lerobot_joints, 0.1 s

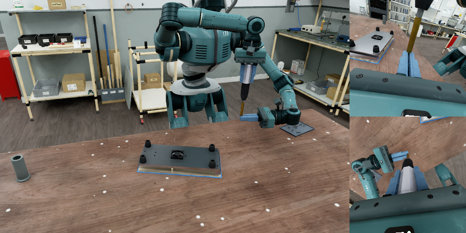R joints 121 10 -105 87 -59 84 92, 429 14 306, 0 0 -100, -35 -94 0, 29. L joints 41 29 -52 74 -46 78 -93, 430 23 131, -34 -94 -7, -94 34 0, 3. Torso joints 368. Base. Camera 1293 -551 656, -85 26 -47, 29 96 1
{"right_j1.pos": 120.9, "right_j2.pos": 10.1, "right_j3.pos": -104.8, "right_j4.pos": 87.5, "right_j5.pos": -59.3, "right_j6.pos": 83.6, "right_j7.pos": 92.0, "right_grip.pos": 27, "left_j1.pos": 40.5, "left_j2.pos": 28.8, "left_j3.pos": -51.7, "left_j4.pos": 74.2, "left_j5.pos": -45.6, "left_j6.pos": 77.7, "left_j7.pos": -93.2, "left_grip.pos": 2, "t1.pos": 368.3, "forward.pos": 0.0, "left.pos": 0.0, "turn_left.pos": 0.0}

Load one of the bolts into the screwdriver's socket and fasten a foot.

{"right_j1.pos": 120.6, "right_j2.pos": 10.1, "right_j3.pos": -105.0, "right_j4.pos": 87.7, "right_j5.pos": -59.5, "right_j6.pos": 83.3, "right_j7.pos": 92.2, "right_grip.pos": 0, "left_j1.pos": 40.6, "left_j2.pos": 28.6, "left_j3.pos": -51.6, "left_j4.pos": 74.1, "left_j5.pos": -45.2, "left_j6.pos": 77.8, "left_j7.pos": -93.2, "left_grip.pos": 4, "t1.pos": 368.4, "forward.pos": 0.0, "left.pos": 0.0, "turn_left.pos": 0.0}
